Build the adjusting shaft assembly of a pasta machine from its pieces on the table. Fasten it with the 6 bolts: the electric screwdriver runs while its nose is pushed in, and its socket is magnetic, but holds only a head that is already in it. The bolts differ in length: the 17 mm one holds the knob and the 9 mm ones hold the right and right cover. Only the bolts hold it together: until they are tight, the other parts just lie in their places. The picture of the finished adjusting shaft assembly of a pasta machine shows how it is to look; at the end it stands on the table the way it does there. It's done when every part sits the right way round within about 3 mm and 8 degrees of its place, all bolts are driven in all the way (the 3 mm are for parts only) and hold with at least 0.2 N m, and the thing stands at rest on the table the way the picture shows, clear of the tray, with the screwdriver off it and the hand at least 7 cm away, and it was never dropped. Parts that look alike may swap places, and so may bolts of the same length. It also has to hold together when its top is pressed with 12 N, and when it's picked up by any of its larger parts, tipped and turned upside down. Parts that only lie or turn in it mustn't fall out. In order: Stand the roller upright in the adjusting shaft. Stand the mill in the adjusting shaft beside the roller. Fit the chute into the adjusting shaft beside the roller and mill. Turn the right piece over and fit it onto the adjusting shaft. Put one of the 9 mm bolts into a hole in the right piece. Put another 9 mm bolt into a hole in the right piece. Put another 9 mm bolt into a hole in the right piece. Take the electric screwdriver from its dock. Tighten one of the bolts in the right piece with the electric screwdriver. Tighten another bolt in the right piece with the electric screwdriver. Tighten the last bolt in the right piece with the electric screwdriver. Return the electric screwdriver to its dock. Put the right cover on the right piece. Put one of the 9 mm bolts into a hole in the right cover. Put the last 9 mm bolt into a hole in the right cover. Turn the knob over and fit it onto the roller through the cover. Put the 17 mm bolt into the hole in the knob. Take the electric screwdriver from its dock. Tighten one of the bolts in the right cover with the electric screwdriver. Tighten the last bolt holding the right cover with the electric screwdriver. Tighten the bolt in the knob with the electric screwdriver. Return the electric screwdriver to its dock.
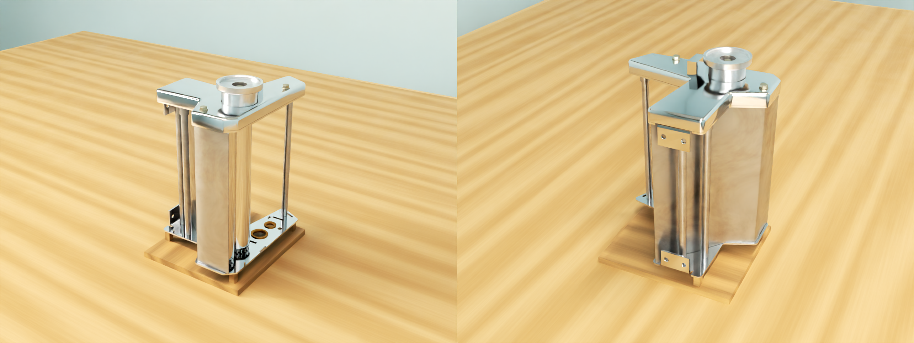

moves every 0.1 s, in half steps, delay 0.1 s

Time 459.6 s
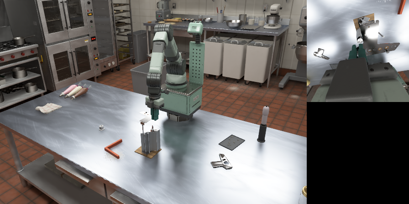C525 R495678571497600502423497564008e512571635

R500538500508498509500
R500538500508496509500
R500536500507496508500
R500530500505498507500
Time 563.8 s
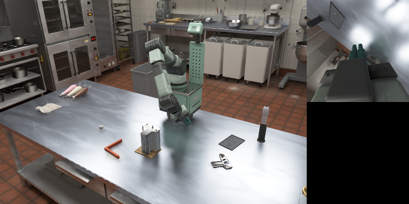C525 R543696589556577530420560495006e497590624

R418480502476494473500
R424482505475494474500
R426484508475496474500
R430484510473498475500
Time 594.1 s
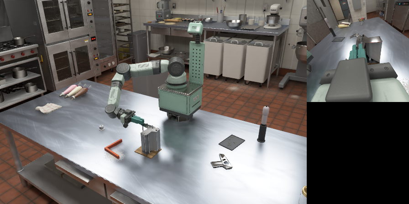C525 R477693592586508449449502414013e443646690

R497496501
R491486504
R486476508
R488466514496496502500
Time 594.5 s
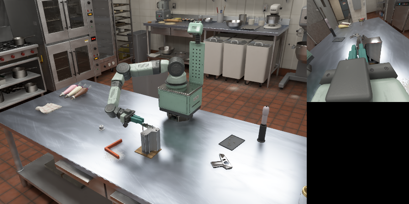C525 R476691593586508449449502414010e443645691

R494458515494490506500
R506456513492484509500
R520456509489480512500
R534464505487476515500
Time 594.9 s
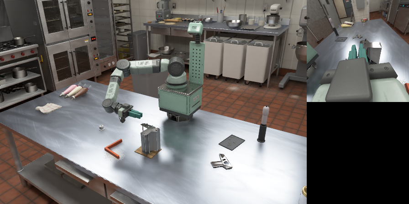C525 R475683596589510455455497411010e442639692

R544472504485472519500
R552480502485470519500
R556484500484470516500
R558488496484472516500
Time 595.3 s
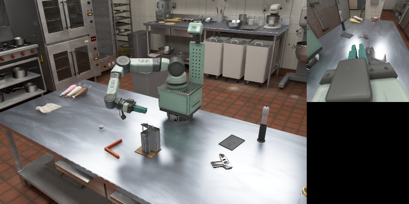C525 R484676597594517472475482405010e443632686

R564492493485472519500
R568496486485472519500
R571498481485472519500
R575502478485472519500
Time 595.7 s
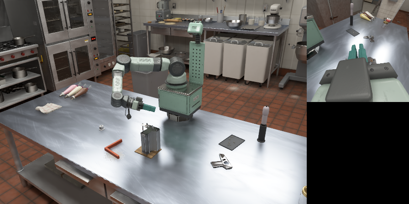C525 R498674595595528490499468405010e444627677

R579506478485470519500
R586508478483470518500
R592508481483472518500
R591512485485474519500
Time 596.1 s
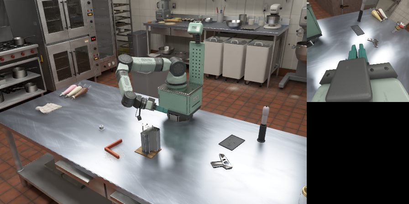C525 R515675590591541507525459412010e449623662

R597516488485472519500
R595520495486474517500
R597522500486474517500
R598524506486474517500
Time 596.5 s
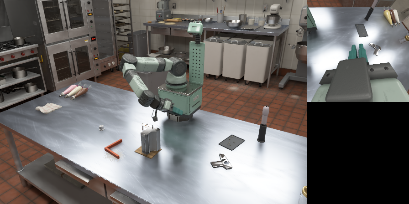C525 R536679588582554519548454425010e457619647

R596524509485474519500
R596524513483474518500
R591526518484474516500
R591530522486472517500
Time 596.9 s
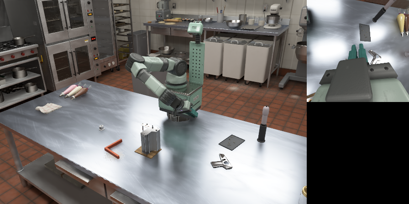C525 R557684590569567527568454442010e469613632

R584532523485472519500
R579534522485474519500
R578536521483472518500
R571538513483472518500
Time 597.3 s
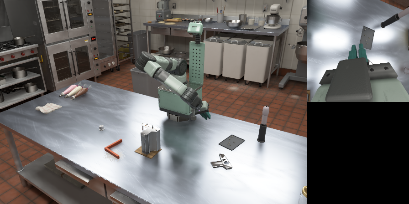C525 R577691595552579532584459464010e487608619

R575538506485472519500
R571540501485472519500
R565542498483472518500
R560542495483472518500
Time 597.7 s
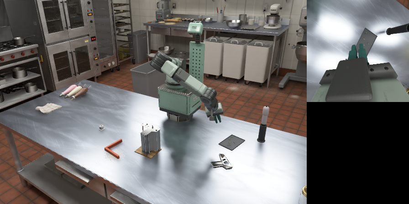C525 R592700597534589532594468488010e509606609

R559542494484472521500
R551544495482472520500
R544546495483472518500
R538550494486472517500
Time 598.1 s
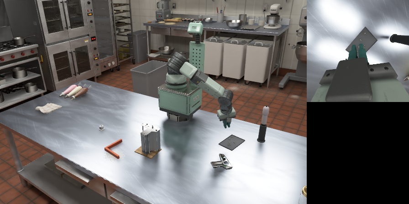C525 R605710596514596525598482512010e532608605

R533552494486474517500
R525548496487478515500
R518542497490484510500
R508532498493490505500
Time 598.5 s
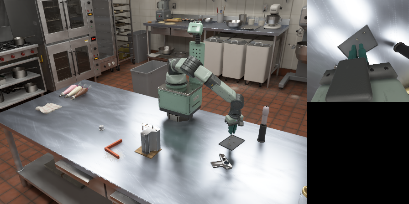C525 R612720595498599516595496532010e550614604

R505522499
hold
R502504501500500500500
hold
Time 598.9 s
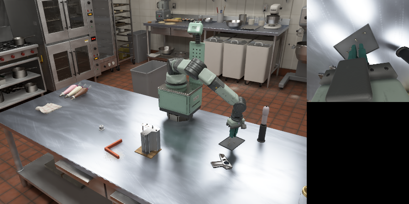C525 R613726595495599513593500536010e555617604

R500500500
hold
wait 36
R500504500500498500500
R499508497500494500500
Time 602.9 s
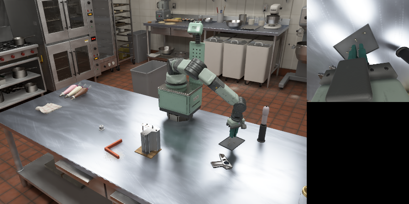C525 R614726595495599513593500536010e555617604

R501514494500492500500
R502520492500490500500
R501522494500490500500
R499520497500492500500
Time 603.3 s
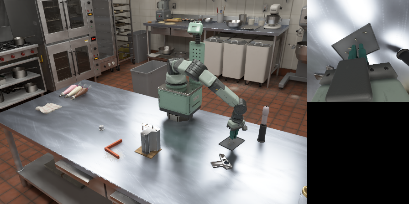C525 R614729594494599513591500542010e556620604

R499512497
R501506498
hold
hold
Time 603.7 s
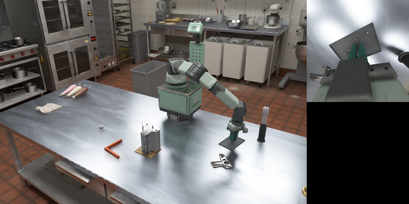C525 R614732593494599513589500545010e556622604

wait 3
R498502499
R498504499
R500506500
R500508500
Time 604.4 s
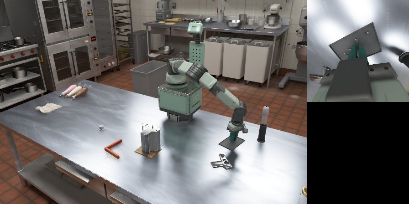C525 R614732593494599513589500545010e556623604

R501508498
R501508498
R500508500
R500506500
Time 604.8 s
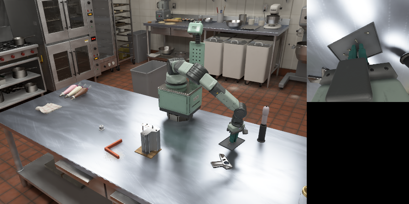C525 R614734593494599513589500545010e557624603

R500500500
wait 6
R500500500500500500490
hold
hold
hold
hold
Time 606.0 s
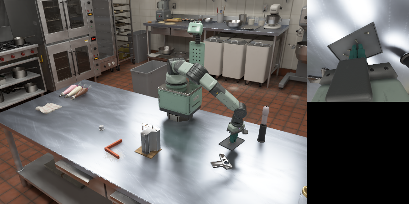C525 R614734593494599513589500545006e557624603

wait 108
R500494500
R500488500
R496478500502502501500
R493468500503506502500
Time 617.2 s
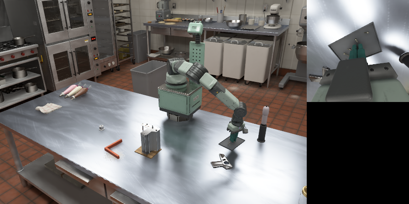C525 R614732593494599513589500545006e557623604

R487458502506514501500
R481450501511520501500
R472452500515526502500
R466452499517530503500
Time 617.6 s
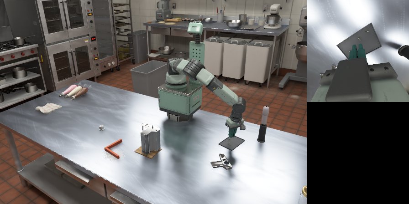C525 R610722593495598519594499534007e552618604

R463454500517532503500
R459454499518532501500
R453456498519532499500
R449458496517532498500
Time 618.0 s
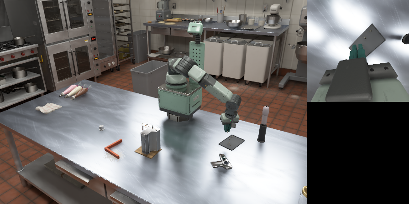C525 R602712593500595532599497510006e541613604

R445458496517532498500
R442458497519532499500
R440460496518532497500
R435460493516532496500
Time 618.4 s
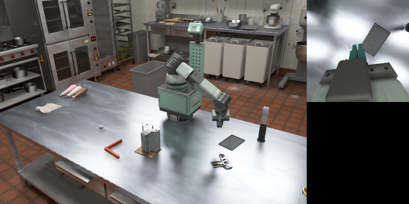C525 R589703592511590543599496484006e527609605

R432462494517532494500
R429466492517532494500
R424466489517532494500
R421464489517532491500
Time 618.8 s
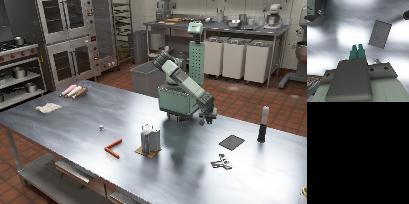C525 R574695590526583549592495460006e510606609

R419464488515532490500
R419466488515530490500
R417468487515530490500
R416470486514532487500
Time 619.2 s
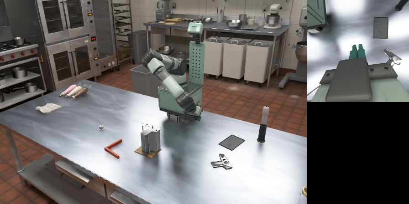C525 R556687587544575550579495439006e493605617

R417474485514532487500
R415476484514532487500
R418478486512532486500
R419480484511532485500
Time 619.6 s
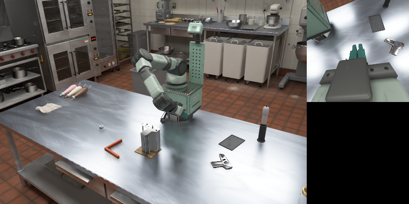C525 R538681584562565544561495421006e479606626

R420482482509532484500
R422484483509532484500
R424486484507530483500
R425490482505532482500
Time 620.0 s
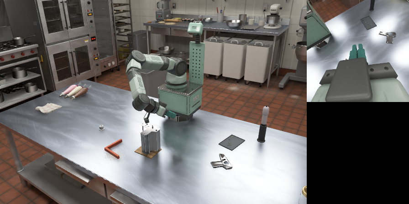C525 R520677580578554531539495408006e468611634

R429492483505532482500
R431496484505532482500
R435498486504532481500
R436502487504532481500
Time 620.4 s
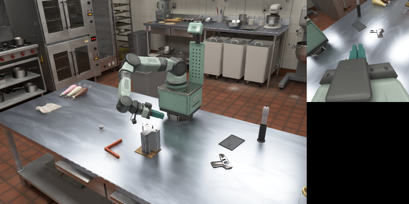C525 R505676576590541512516496401006e460617642

R442506485501532482500
R444508484499532481500
R449510485499532481500
R455516486499532481500
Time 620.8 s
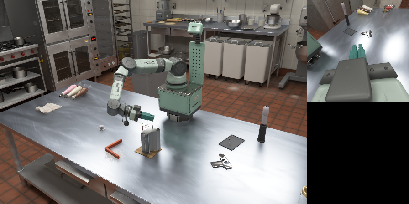C525 R492677573595528490491496401006e454625650

R461522487497530482500
R467526486496528484500
R477532487498524487500
R490534490498518492500
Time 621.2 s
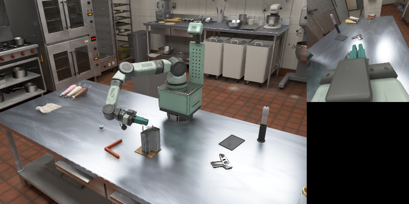C525 R484682570594515469469497405006e449634657

R500534493499510495500
R507532495499504497500
R509524496
R506516497
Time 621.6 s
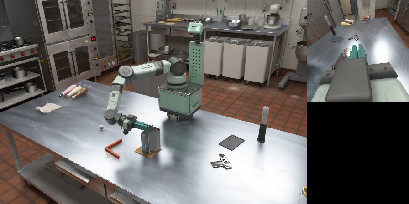C525 R484689568592511462462497407006e448641659

R504508498
hold
hold
hold
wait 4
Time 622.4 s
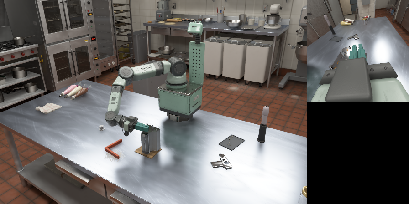C525 R485691568592512462462497407006e449643658

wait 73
R500502500
hold
R502502501
hold
hold
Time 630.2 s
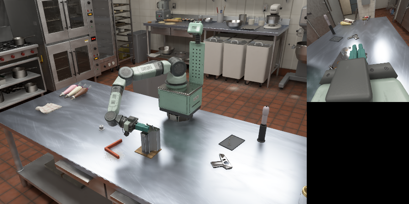C525 R485691568592512462463497407006e449643658

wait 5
R500502500
R500504500
R500506500
R500506500
R500506500
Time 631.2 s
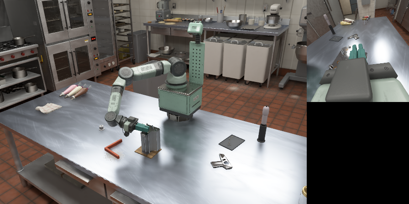C525 R485692568592512462463497407006e449643658

R500508500
R500508500
R500506500
R500500500
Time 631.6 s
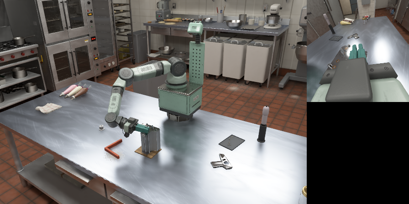C525 R485693568592511462463497407006e449645658

hold
hold
hold
hold
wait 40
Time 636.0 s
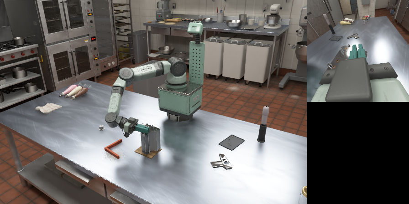C525 R485693568592512462462497407006e449644658

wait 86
R500500500500500500514
R500500500500500500504
hold
R498498499
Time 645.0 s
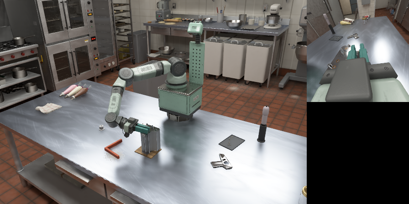C525 R485693568592512462462497407010e449644658

R497496501
R491486504
R486474508
R490460510500498504500
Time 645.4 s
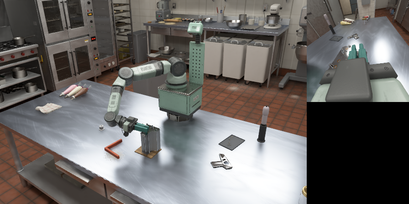C525 R484691569592512462462497407010e449644658

R499450511500494512500
R518446513499490518500
R542450515499488522500
R566460517499484530500
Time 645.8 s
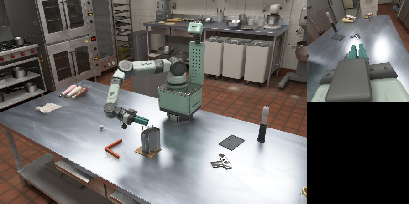C525 R486680571592520467468493406010e448633661

R583474515500482532500
R595484515499482530500
R598494517499484530500
R600502518498486527500
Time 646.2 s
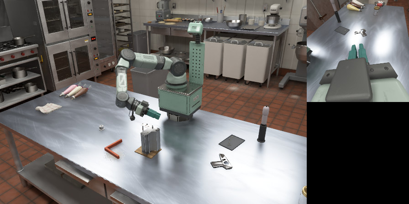C525 R504675575589541478482487403010e452614660

R601506516499486525500
R602510515499488525500
R599514515499488522500
R601518516499488522500
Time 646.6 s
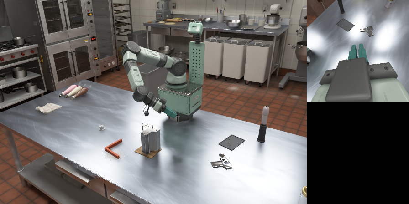C525 R527677578581557486495484401010e460601654

R600520514499488522500
R598522514500488521500
R597526516500488521500
R597530516500490521500
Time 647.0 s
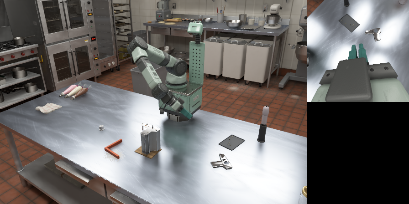C525 R549682582572569493507483402010e472592643

R595532515499490522500
R595534515500488523500
R595536515499488522500
R592538513499488522500
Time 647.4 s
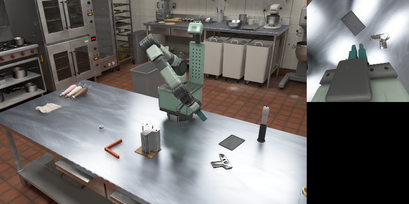C525 R570689585559580499518485403010e491586630

R592542513500488523500
R588546511500488523500
R587550513498488524500
R583554513497486526500
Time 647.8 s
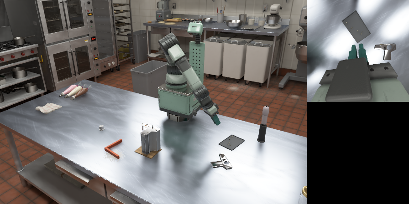C525 R589699588545589503529489405010e519584620

R584560514498484527500
R570566510500486528500e650532496
R563572511499486530500
R548568509498486524500
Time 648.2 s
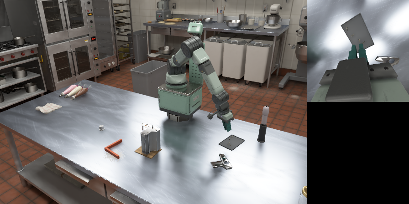C525 R606713591525597507541495409010e551588617

R534562505498490520500
R518544501499494511500
R508526502500496504500
R502512501
